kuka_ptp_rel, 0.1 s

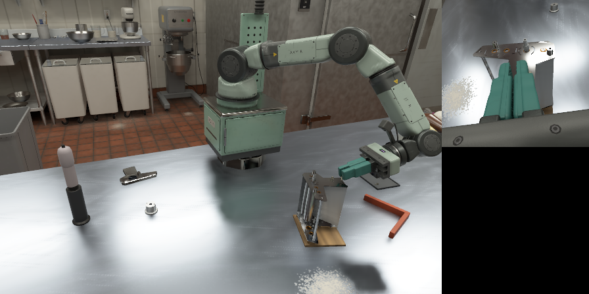R joints -37 70 -7 71 -42 97 -32, 465 80 179, -14 -95 -28, -99 15 0, 6. Camera 975 -466 579, -84 32 -44, 35 94 1

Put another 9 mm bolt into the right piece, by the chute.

PTP_REL {A1 -0.01, A2 0.06, A3 0.01, A4 0.09, A5 0.02, A6 -0.10, A7 0.11}
GRIP(0.1)
